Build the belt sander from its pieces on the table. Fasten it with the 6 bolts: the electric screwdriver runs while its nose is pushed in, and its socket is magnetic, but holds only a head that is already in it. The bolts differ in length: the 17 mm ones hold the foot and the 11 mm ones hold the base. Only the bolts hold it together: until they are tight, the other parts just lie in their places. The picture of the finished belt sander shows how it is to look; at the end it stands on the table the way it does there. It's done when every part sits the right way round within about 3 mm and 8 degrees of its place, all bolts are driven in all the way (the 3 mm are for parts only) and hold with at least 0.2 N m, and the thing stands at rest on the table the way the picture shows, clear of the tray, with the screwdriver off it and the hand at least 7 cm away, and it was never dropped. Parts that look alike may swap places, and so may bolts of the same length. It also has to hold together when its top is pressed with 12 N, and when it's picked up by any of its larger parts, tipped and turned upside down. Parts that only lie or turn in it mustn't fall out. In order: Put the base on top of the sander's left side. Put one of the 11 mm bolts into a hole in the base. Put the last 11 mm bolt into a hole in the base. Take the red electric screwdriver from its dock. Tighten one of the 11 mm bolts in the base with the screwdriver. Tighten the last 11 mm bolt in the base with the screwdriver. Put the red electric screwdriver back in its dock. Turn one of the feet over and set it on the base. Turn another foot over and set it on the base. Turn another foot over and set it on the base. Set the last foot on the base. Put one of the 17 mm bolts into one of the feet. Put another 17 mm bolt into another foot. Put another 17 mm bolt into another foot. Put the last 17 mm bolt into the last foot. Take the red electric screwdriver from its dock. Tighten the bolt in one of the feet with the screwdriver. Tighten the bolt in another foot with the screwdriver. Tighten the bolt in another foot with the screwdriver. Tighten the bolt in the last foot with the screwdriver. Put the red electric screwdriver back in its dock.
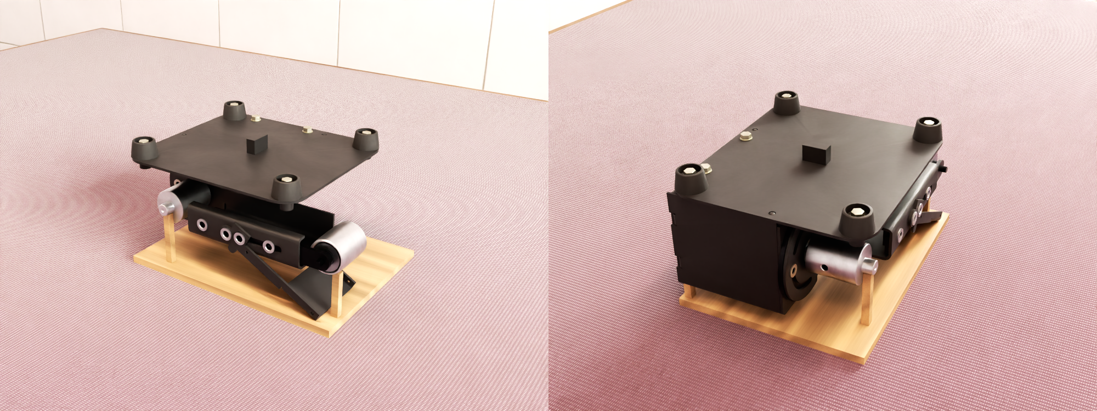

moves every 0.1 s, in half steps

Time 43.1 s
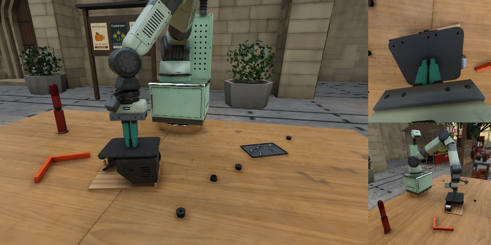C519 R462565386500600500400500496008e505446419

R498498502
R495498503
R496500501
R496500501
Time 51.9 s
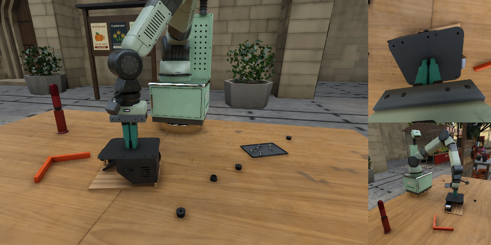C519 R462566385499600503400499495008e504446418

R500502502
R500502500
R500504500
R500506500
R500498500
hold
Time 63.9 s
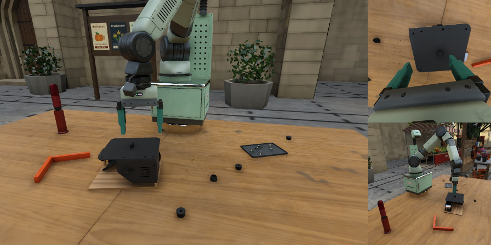C519 R472556389499600503402499482094e509437426

R592512531500462500500
R595512534500460500500
R597510534500458500500
R594512533500460500500
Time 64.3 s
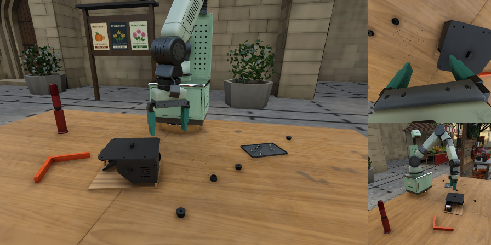C519 R491558396497600502411499454094e517433433

R595514536500460498500
R593514537500460498500
R589510537498460498500
R585510534498460498500
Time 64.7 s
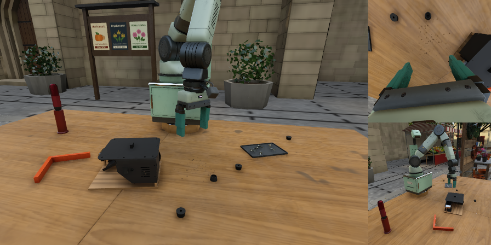C519 R508561402498600501425499434094e524431439

R586512532500458500500
R584512528500458500500
R586512528500458498500
R586512530500460498500
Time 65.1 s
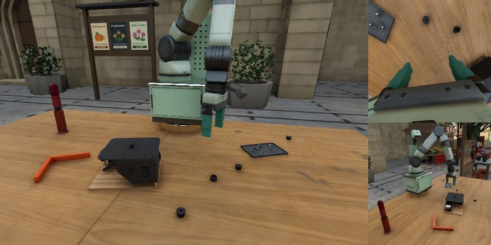C519 R527563410498600500451499413094e531431444

R588512532500460498500
R590512533500460498500
R590512533500460500500
R590514533500458500500
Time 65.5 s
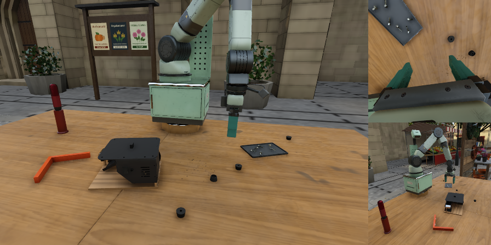C519 R543566415498600500474500403094e540433450

R594514533500458498500
R595514534500460498500
R595512536500460498500
R587510534500464498500
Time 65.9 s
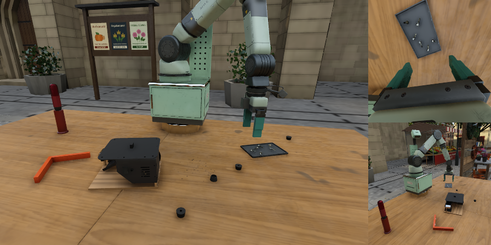C519 R565569424499600500507500400094e550437457

R578506531500468498500
R561504521500476498500
R539504511500484500500
R518502503500492500500
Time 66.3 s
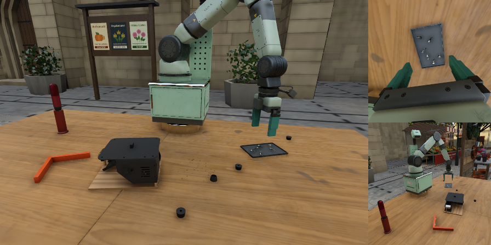C519 R576570428500600500523500403094e555440462

hold
hold
R500500500
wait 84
R500500500500498500460
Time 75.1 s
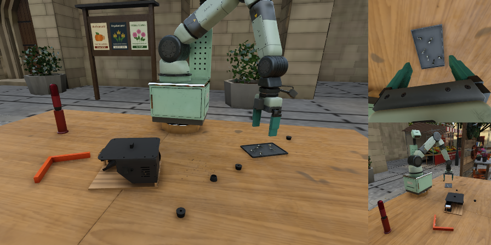C519 R576570428500600500523500403094e555440462

R500502498500496500460
R498504498500490500460
R499510496500482498460
R497514493500476498463
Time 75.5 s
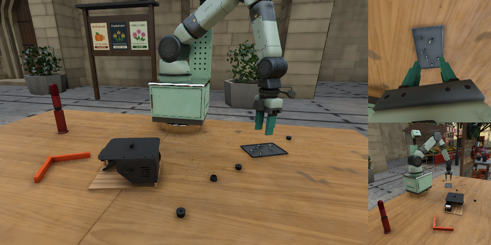C519 R576571427501600500532500405041e555440460

R498518491500470498500
R498520491500464500500
R498522491500462500500
R498520491500460498500
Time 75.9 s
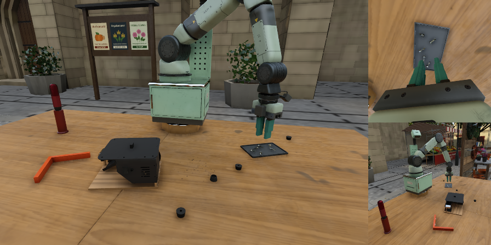C519 R575575425501600500555500416026e554443455

R494520491500462498500
R496520491502462498500
R498522491502462498500
R498520491500462498500
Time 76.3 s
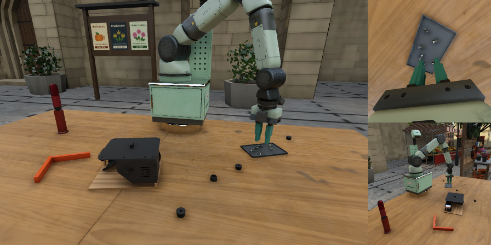C519 R575579423502600502573500432026e552446448

R497520493500462498500
R495520493500464500500
R495518493502468500500
R499514494502472500500
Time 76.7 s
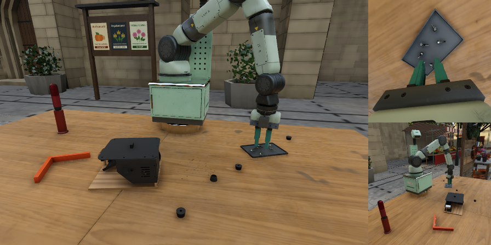C519 R574583422501600503588500453026e551449444

R499508494500482500500
R498504498500490500500
R498502500
hold
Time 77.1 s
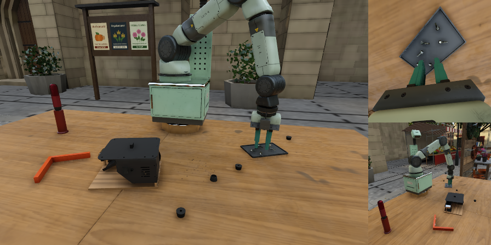C519 R574584421501600503592500461026e550451442

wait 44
R500500500500500500486
R500504500
R500508500
R500512500
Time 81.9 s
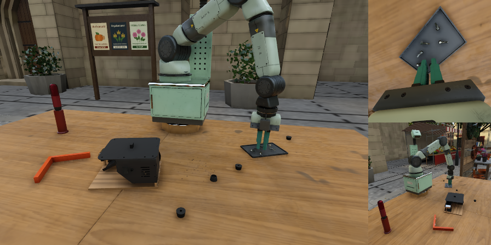C519 R574585421501600503592500461012e551451442

R500512500
R500512498
R500512498
R500512500
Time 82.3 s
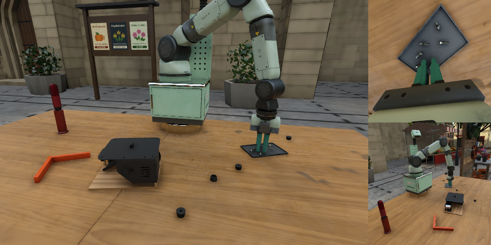C519 R574588421501600503592500461012e551453441

R500510500
R500508500
hold
R500500500
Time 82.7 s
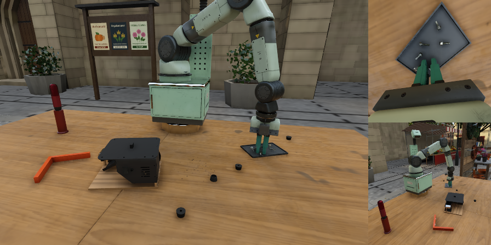C519 R574589421501600503592500461012e552455441

hold
hold
hold
hold
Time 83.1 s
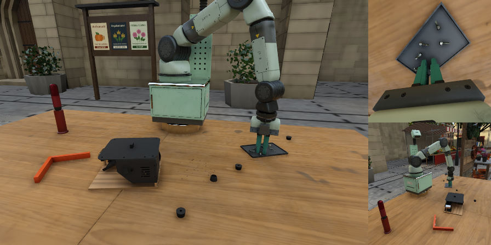C519 R574589421501600503592500461012e552454441

hold
hold
hold
R500492502
R500480502
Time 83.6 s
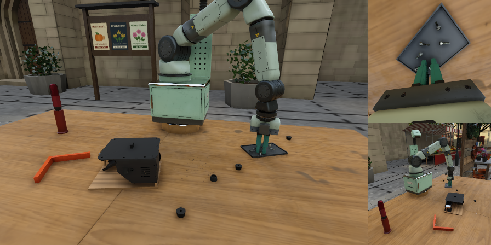C519 R574588421501600503592500461012e552454441

R500474500
R498476500500500500514
R498486500
R498494500
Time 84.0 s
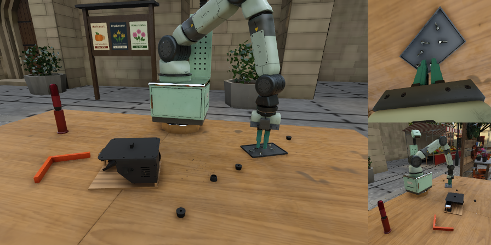C519 R574584421501600503592500461020e550450442

hold
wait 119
R500502500500500500486
R500506500
R502508500
